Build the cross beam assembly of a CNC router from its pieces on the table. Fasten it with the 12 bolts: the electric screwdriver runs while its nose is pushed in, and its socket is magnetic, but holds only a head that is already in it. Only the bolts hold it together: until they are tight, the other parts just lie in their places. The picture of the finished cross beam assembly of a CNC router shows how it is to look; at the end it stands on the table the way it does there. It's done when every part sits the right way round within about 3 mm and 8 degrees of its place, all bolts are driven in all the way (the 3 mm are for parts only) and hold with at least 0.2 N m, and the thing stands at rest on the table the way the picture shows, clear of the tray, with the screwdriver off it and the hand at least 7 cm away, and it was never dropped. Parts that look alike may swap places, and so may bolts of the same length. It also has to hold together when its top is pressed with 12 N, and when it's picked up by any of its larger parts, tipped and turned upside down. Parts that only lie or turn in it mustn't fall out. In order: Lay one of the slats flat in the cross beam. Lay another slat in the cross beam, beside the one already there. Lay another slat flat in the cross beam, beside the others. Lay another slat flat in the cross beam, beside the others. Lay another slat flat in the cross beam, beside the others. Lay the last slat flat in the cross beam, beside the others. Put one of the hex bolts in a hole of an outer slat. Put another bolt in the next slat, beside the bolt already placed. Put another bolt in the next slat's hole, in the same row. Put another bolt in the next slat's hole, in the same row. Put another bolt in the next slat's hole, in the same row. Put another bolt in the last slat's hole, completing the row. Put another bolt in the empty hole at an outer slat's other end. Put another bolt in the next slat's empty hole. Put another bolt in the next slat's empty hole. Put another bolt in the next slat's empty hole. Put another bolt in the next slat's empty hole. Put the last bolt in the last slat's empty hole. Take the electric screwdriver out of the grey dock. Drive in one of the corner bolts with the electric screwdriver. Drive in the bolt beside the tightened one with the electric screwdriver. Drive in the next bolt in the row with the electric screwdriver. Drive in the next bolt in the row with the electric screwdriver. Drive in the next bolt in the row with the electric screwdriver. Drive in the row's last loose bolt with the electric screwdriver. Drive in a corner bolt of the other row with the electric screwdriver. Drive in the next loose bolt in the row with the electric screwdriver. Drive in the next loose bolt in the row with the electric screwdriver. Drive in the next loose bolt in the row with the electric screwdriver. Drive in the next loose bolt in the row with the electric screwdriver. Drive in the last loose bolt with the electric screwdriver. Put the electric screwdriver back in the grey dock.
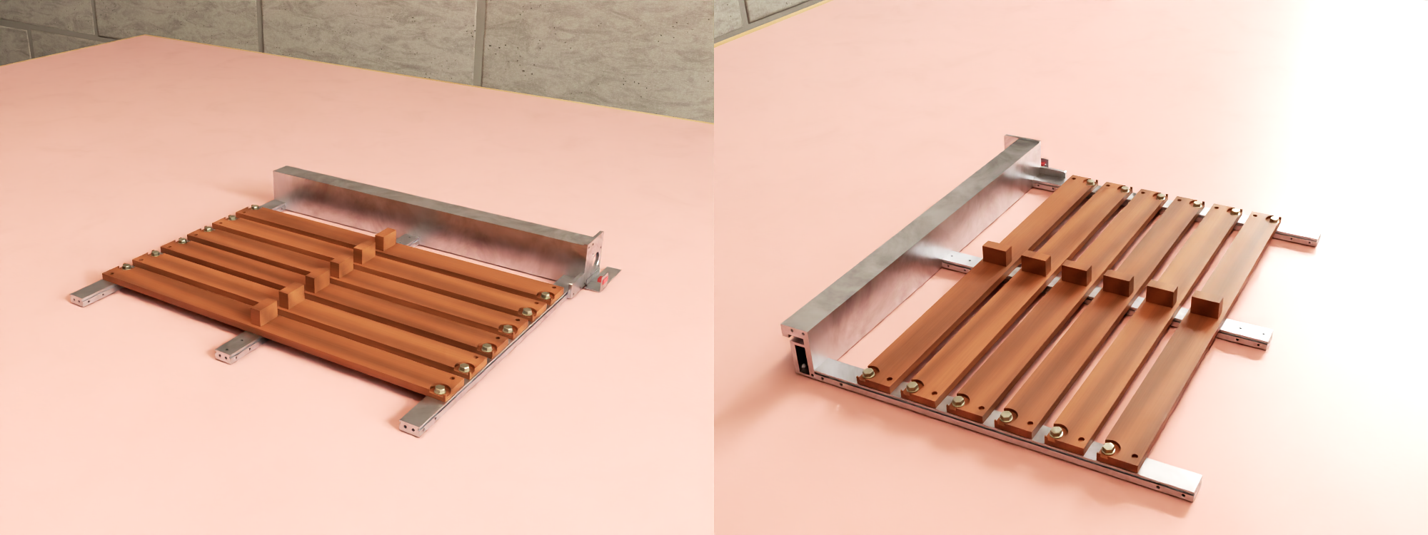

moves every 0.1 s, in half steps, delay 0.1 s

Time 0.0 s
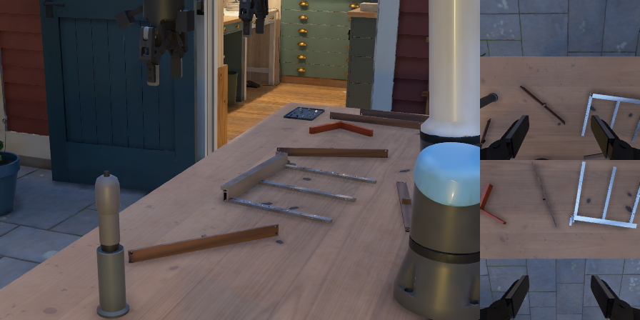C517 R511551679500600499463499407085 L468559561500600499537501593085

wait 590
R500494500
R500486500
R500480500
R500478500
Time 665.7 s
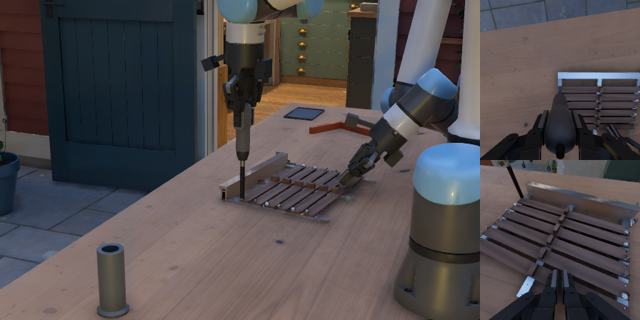C517 R561622607436576507511501599006 L505584586499600501550500587034

L501498506
L498498505
L495498504
L496498502
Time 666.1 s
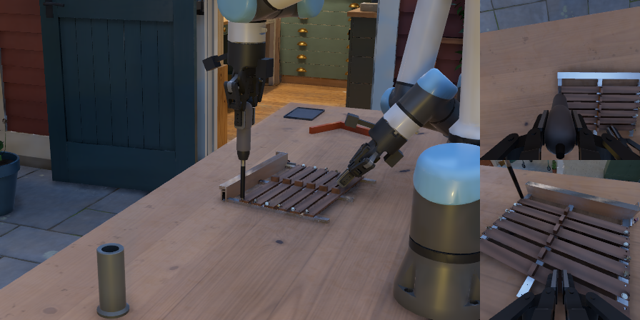C517 R561622607436576507511501599006 L505584587499600499550501587034

L497498499
hold
L501498497
L502500499
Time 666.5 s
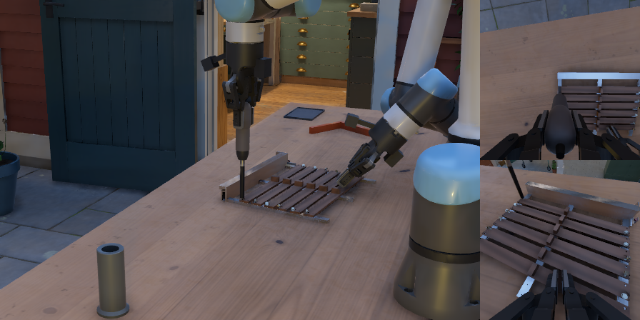C517 R561622607436576507511501599006 L504584587500600499550501587034

hold
hold
hold
hold
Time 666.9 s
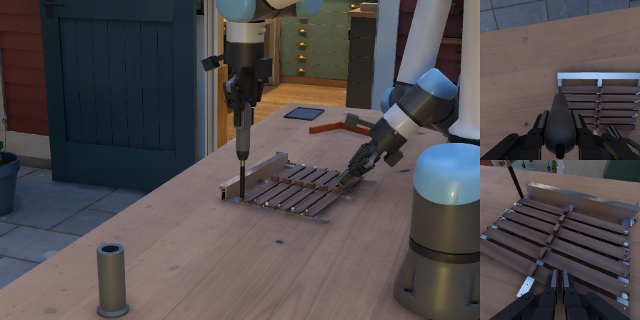C517 R561622607436576507511501599006 L505584587500600499550501587034

hold
L500502500
L500506500
L500510500
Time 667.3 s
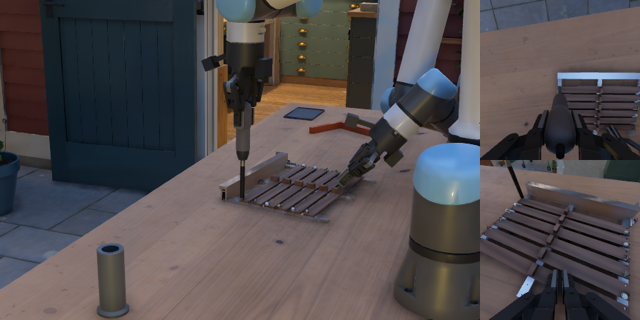C517 R561622607436576507511501599006 L505584587500600499550501587034

L500510500
L500508500
hold
L500508500
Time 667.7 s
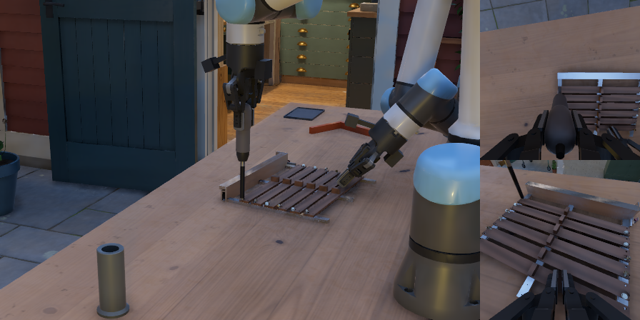C517 R561622607436576507511501599006 L505585587500600499550501587034

hold
hold
hold
hold
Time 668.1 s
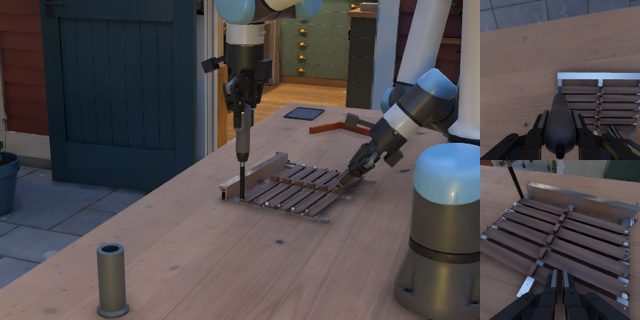C517 R561622607436576507511501599006 L504585587500600499550501587034

hold
hold
hold
hold
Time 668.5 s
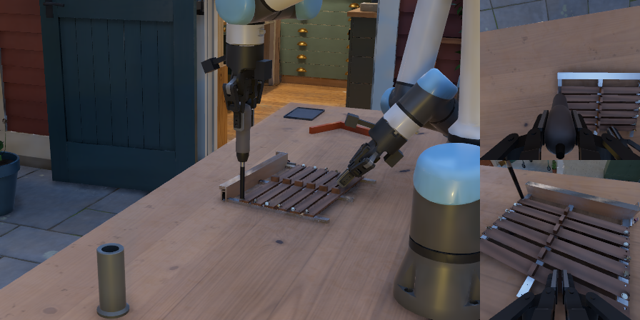C517 R561622607436576507511501599006 L504585587500600499550501587034

L500508500
hold
hold
L500508500
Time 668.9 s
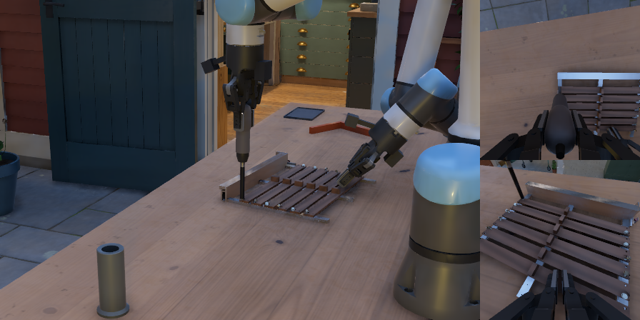C517 R561622607436576507511501599006 L504585587500600499550501587034

hold
hold
L500508500
hold
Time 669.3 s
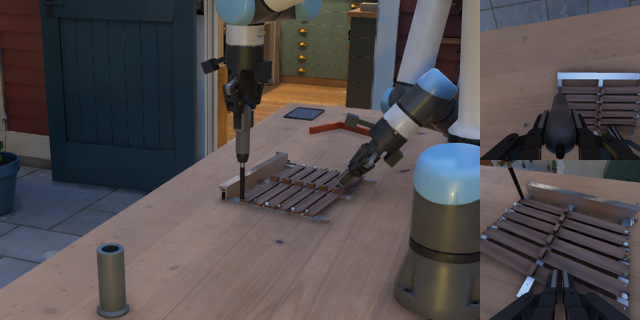C517 R561622607436576507511501599006 L504585587500600499550501587034

hold
L502508499
hold
L500508500
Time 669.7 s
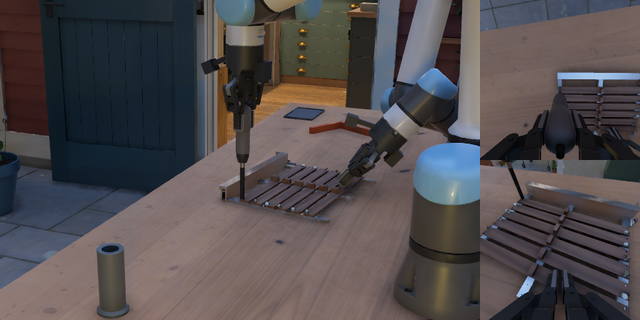C517 R561622607436576507511501599006 L504585587500600499550501587034

L500510500
hold
hold
hold
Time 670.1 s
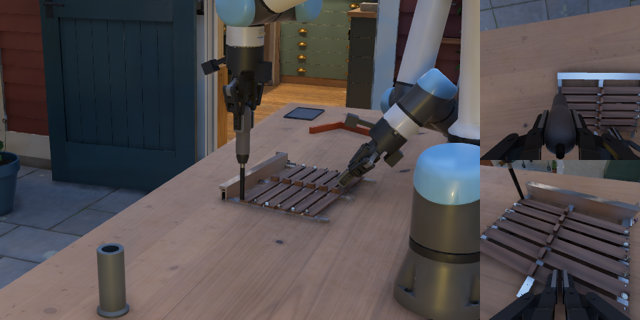C517 R561622607436576507511501599006 L504586587500600499550501587034

hold
hold
hold
L500510500
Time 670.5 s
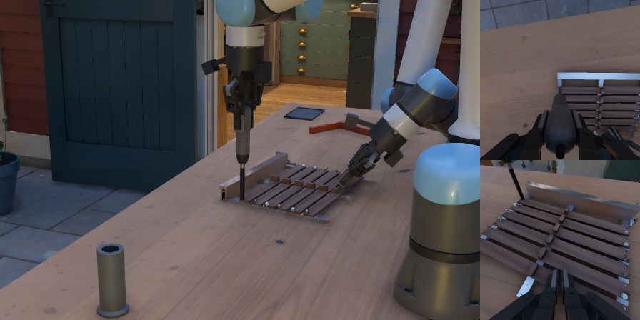C517 R561622607436576507511501599006 L504586587500600499550501587034

hold
hold
hold
hold
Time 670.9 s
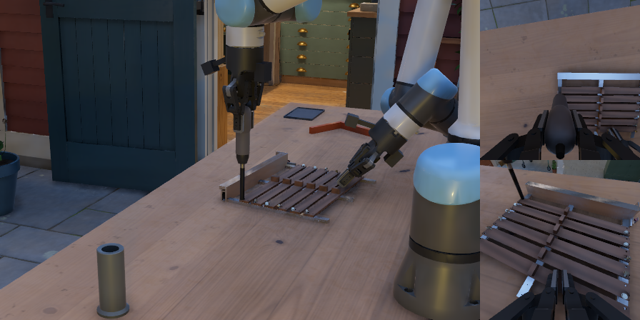C517 R561622607436576507511501599006 L504586587500600499550501587034

hold
hold
hold
hold
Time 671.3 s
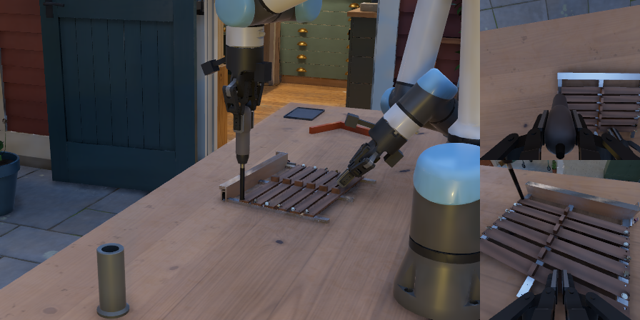C517 R561622607436576507511501599006 L504586587500600499550501587034

hold
hold
hold
hold
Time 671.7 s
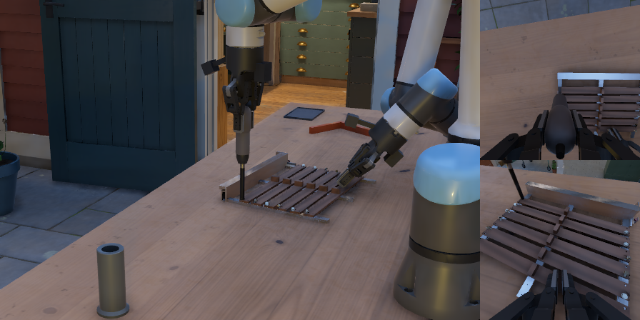C517 R561622607436576507511501599006 L504586587500600499550501587034

hold
hold
hold
hold
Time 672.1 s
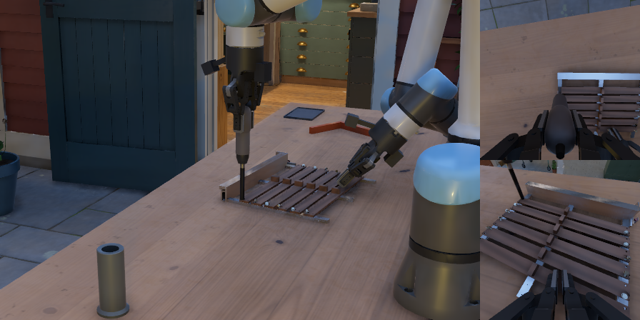C517 R561622607436576507511501599006 L504586587500600499550501587034

hold
hold
hold
hold
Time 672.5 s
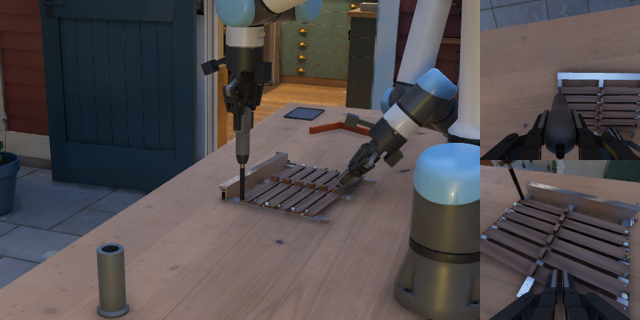C517 R561622607436576507511501599006 L504586587500600499550501587034

hold
hold
hold
hold
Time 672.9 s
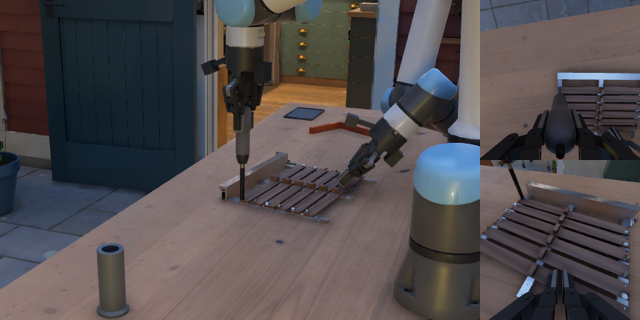C517 R561622607436576507511501599006 L504586587500600499550501587034

hold
hold
hold
hold
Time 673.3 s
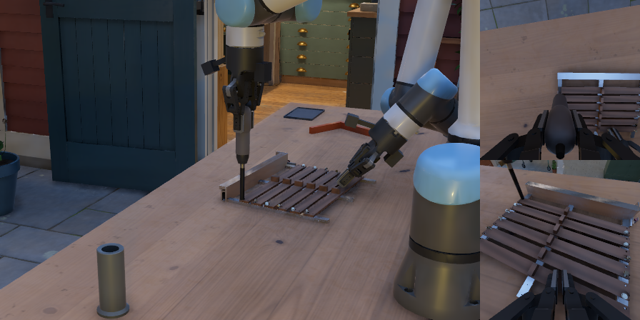C517 R561622607436576507511501599006 L504586587500600499550501587034

hold
hold
hold
hold
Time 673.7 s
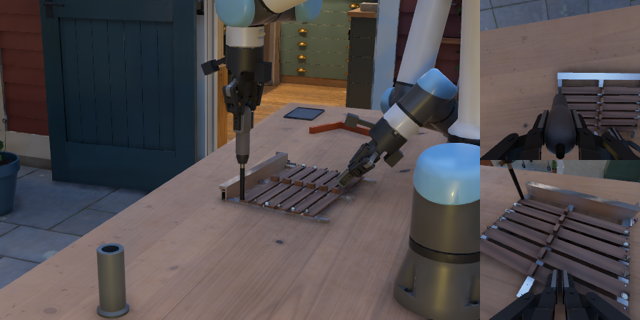C517 R561622607436576507511501599006 L504586587500600499550501587034

hold
hold
hold
hold
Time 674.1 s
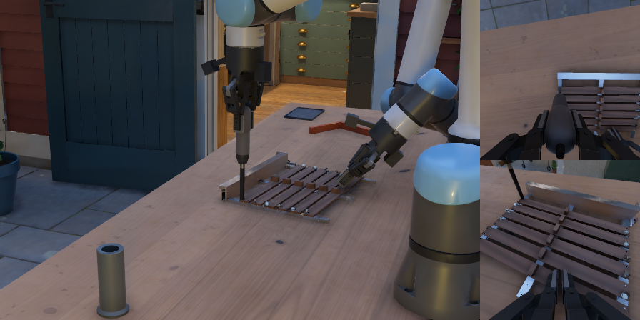C517 R561622607436576507511501599006 L504586587500600499550501587034

hold
hold
hold
hold
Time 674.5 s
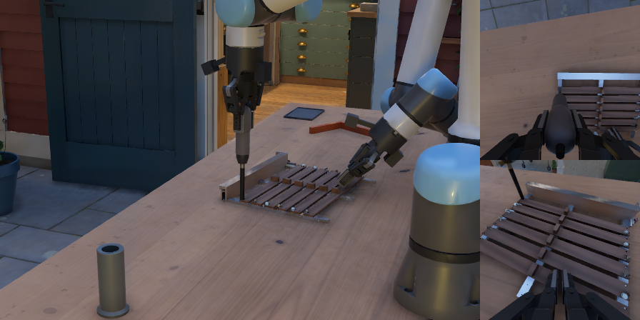C517 R561622607436576507511501599006 L504586587500600499550501587034

hold
hold
hold
hold
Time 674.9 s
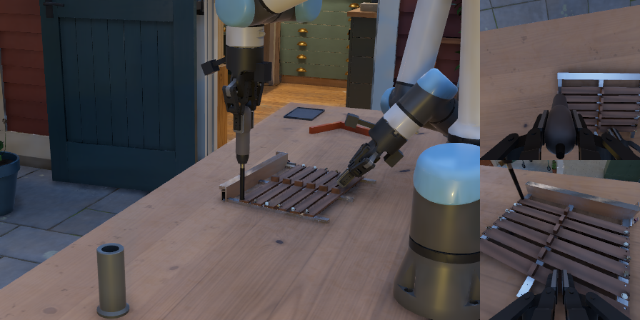C517 R561622607436576507511501599006 L504586587500600499550501587034

hold
hold
hold
hold
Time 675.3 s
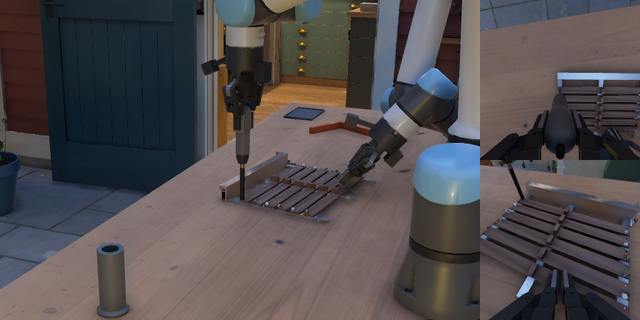C517 R561622607436576507511501599006 L504586587500600499550501587034

hold
hold
hold
hold
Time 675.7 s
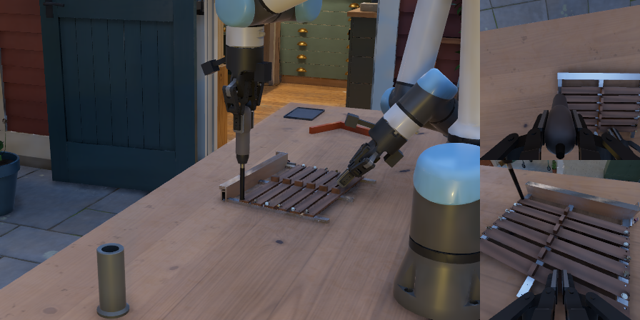C517 R561622607436576507511501599006 L504586587500600499550501587034

hold
hold
hold
hold
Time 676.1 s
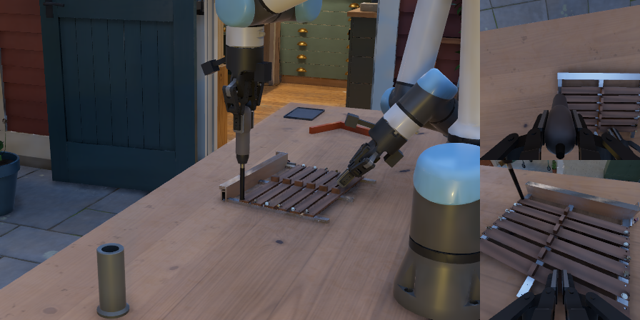C517 R561622607436576507511501599006 L504586587500600499550501587034

L502508499
L502504499
L500496500
L500486500
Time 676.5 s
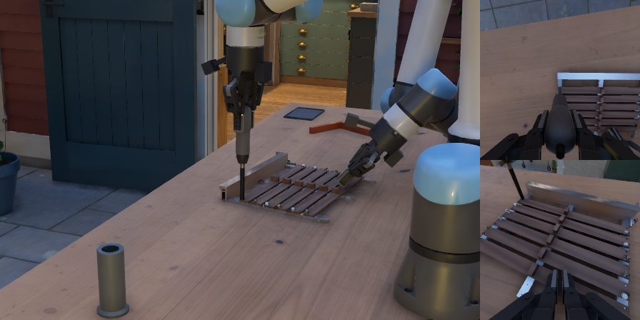C517 R561622607436576507511501599006 L504586587500600499550501587034

L505480496
L512478492
L517484490
L517492490
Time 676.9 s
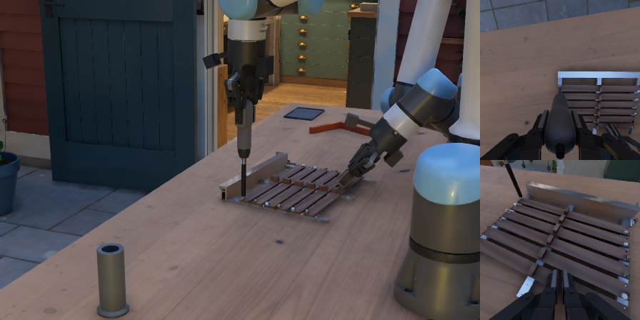C517 R561622607436576507511501599006 L506582586500600500550501587034

L514496491
L509500496
L505498497
L502498499
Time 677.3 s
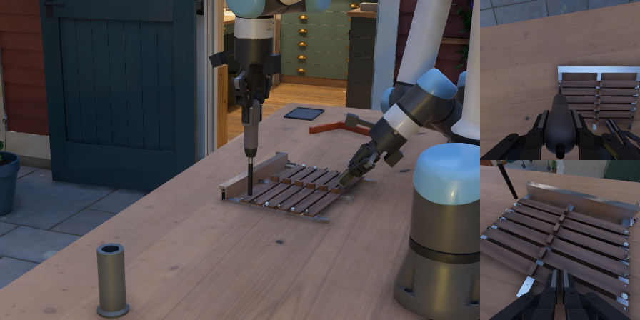C517 R561622607436576507511501599006 L509582584500600499550501587034

L500500500
hold
hold
hold
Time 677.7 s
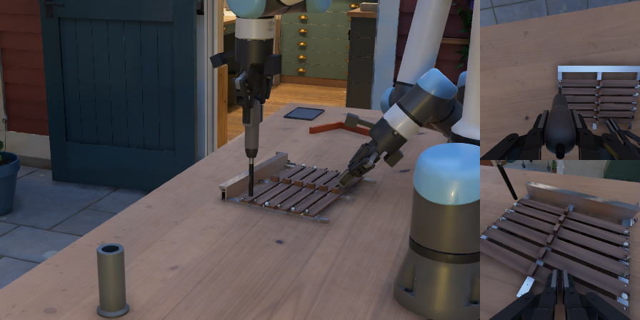C517 R561622607436576507511501599006 L509582584500600499550501587034

hold
hold
hold
hold
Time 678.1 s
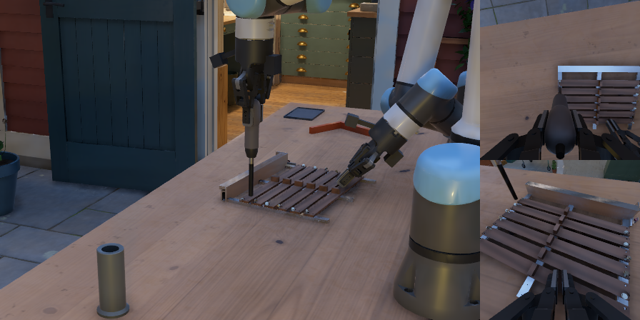C517 R561622607436576507511501599006 L509582584500600499550501587034

hold
hold
hold
hold
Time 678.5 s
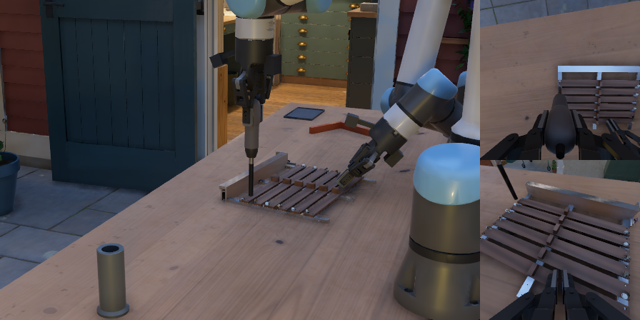C517 R561622607436576507511501599006 L509582584500600499550501587034

hold
hold
hold
hold
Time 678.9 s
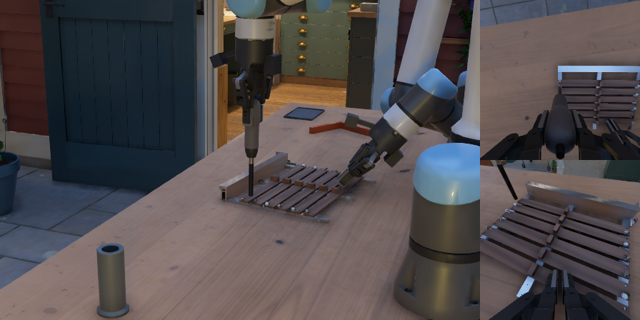C517 R561622607436576507511501599006 L509582584500600499550501587034

hold
hold
hold
hold
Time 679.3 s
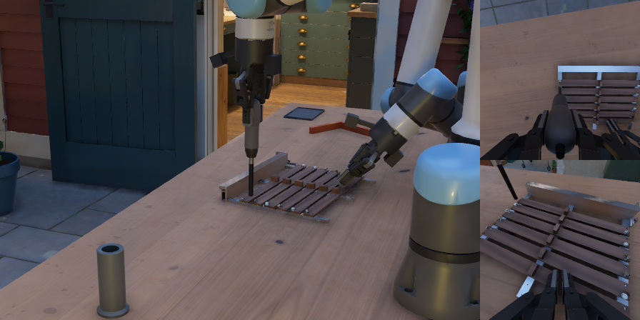C517 R561622607436576507511501599006 L509582584500600499550501587034

hold
hold
hold
hold
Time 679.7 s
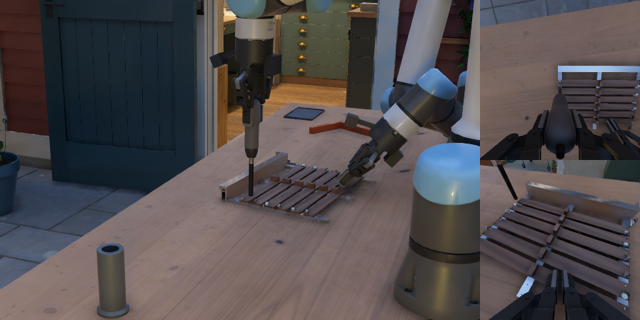C517 R561622607436576507511501599006 L509582584500600499550501587034

hold
hold
hold
hold
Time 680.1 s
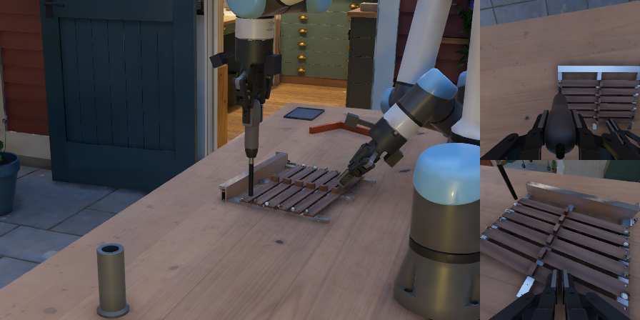C517 R561622607436576507511501599006 L509582584500600499550501587034

hold
hold
hold
hold
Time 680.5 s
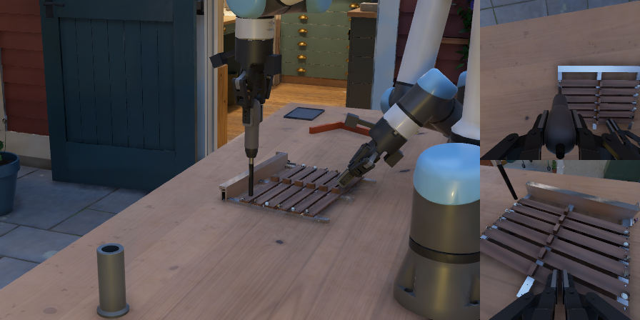C517 R561622607436576507511501599006 L509582584500600499550501587034

hold
hold
hold
hold
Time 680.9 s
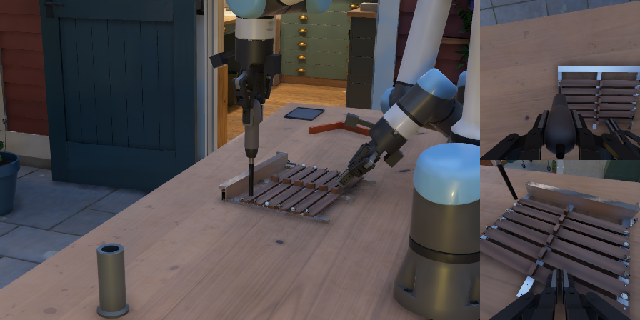C517 R561622607436576507511501599006 L509582584500600499550501587034

hold
hold
hold
hold
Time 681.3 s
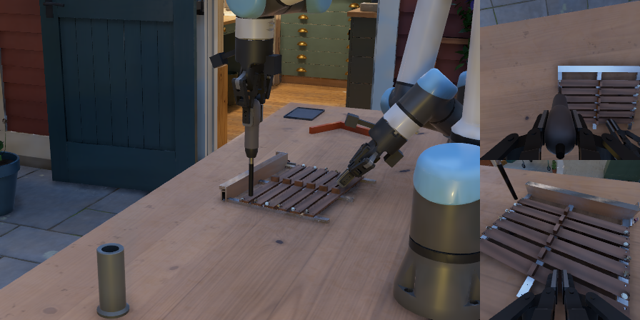C517 R561622607436576507511501599006 L509582584500600499550501587034

hold
hold
hold
hold
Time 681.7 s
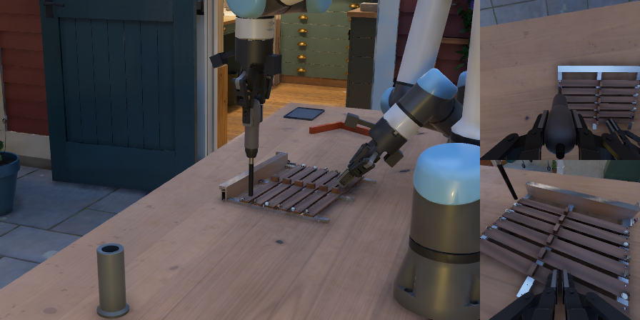C517 R561622607436576507511501599006 L509582584500600499550501587034

hold
L502498499
L507498497
L514500496
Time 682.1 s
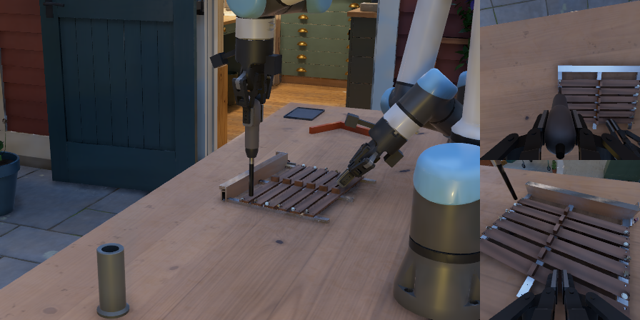C517 R561622607436576507511501599006 L510582584500600499550501587034

L514502496
L509504496
L507504497
L504504498
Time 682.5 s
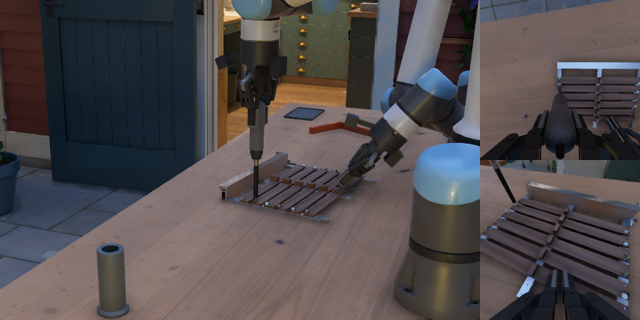C517 R561622607436576507511501599006 L512582583500600499550501587034

L502504499
L500504500
L498502505
L496500506
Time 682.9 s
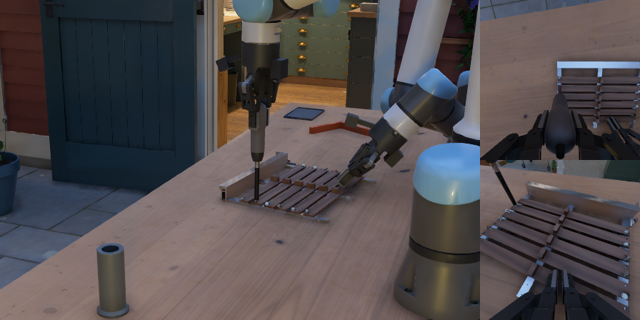C517 R561622607436576507511501599006 L512584583500600499550501587034

L495500503
L492500497
L493498494
L496500495
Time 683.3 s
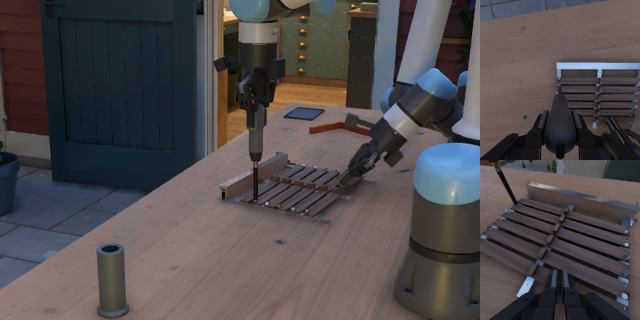C517 R561622607436576507511501599006 L511583583501600500550500587034

L500500496
hold
L502498499
L503500501
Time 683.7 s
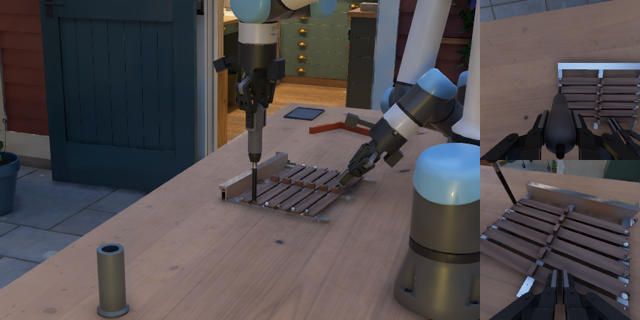C517 R561622607436576507511501599006 L511584582500600500550500587034

L501500502
hold
hold
hold
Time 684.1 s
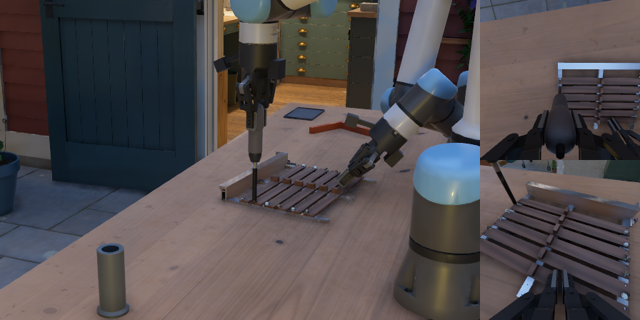C517 R561622607436576507511501599006 L511584583500600499550501587034

hold
hold
hold
hold
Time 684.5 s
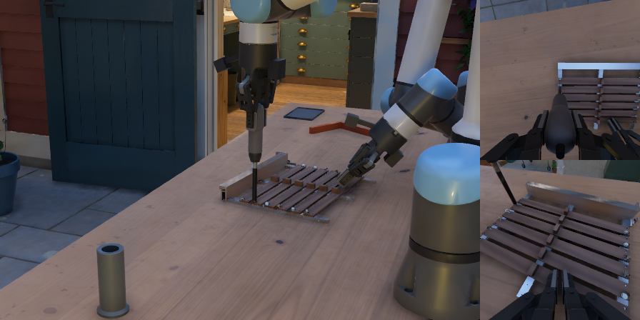C517 R561622607436576507511501599006 L511584583500600499550501587034

hold
hold
hold
hold
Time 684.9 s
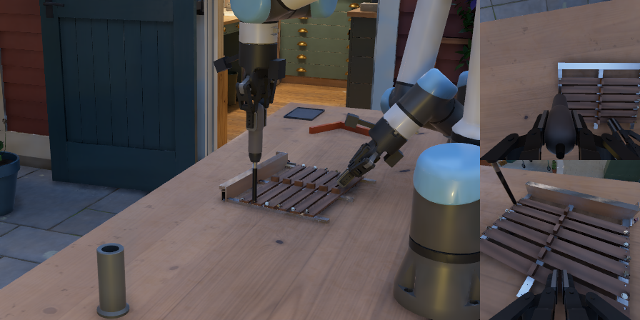C517 R561622607436576507511501599006 L511584583500600499550501587034

hold
hold
hold
hold
